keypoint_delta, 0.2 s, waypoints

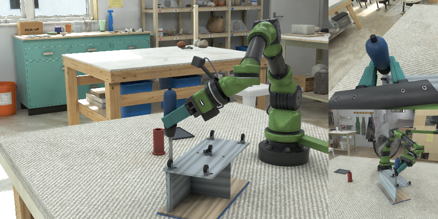R 12 290 1124, -80 53 28, 33 1 94, 32. Camera 540, 0 23 97, 100 2 0

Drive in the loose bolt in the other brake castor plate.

R496501501511500528489500467
